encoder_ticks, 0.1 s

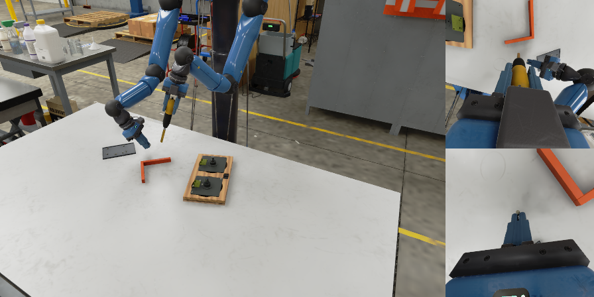R joints 3 26 61 27 -102 81, 540 -138 37, -22 45 -87, 97 19 -15, 2. L joints -21 23 110 8 -113 45, 541 7 248, 25 -24 -94, 28 -91 31, 31. Torso joints 687. Base. Camera 1494 615 791, -78 -30 -55, -37 93 1
2077,2347,2744,2351,892,2969,2,1808,2305,3300,2143,759,2556,31,687,0,0,2048

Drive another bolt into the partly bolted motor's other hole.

2083,2336,2746,2402,908,2857,0,1766,2278,3317,2142,793,2621,0,687,0,0,2048
